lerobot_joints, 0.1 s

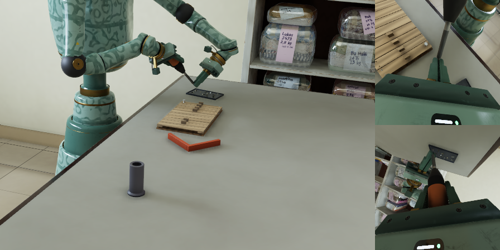R joints 6 20 -45 120 45 -53 -39, 347 54 180, 40 80 -45, -84 13 -52, 37. L joints 58 21 -76 54 137 -105 98, 423 108 85, -53 -45 -72, -65 76 0, 2. Torso joints 398. Base. Camera 902 -1881 643, -23 91 -34, 96 27 6
{"right_j1.pos": 6.3, "right_j2.pos": 19.8, "right_j3.pos": -44.9, "right_j4.pos": 120.2, "right_j5.pos": 45.5, "right_j6.pos": -52.7, "right_j7.pos": -38.8, "right_grip.pos": 34, "left_j1.pos": 57.9, "left_j2.pos": 21.0, "left_j3.pos": -75.7, "left_j4.pos": 53.6, "left_j5.pos": 136.7, "left_j6.pos": -104.6, "left_j7.pos": 97.6, "left_grip.pos": 2, "t1.pos": 397.7, "forward.pos": 0.0, "left.pos": 0.0, "turn_left.pos": 0.0}

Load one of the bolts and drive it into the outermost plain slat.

{"right_j1.pos": 6.4, "right_j2.pos": 19.7, "right_j3.pos": -45.0, "right_j4.pos": 119.9, "right_j5.pos": 45.5, "right_j6.pos": -52.5, "right_j7.pos": -39.0, "right_grip.pos": 0, "left_j1.pos": 57.9, "left_j2.pos": 21.5, "left_j3.pos": -75.8, "left_j4.pos": 55.5, "left_j5.pos": 137.1, "left_j6.pos": -104.3, "left_j7.pos": 98.7, "left_grip.pos": 5, "t1.pos": 397.8, "forward.pos": 0.0, "left.pos": 0.0, "turn_left.pos": 0.0}
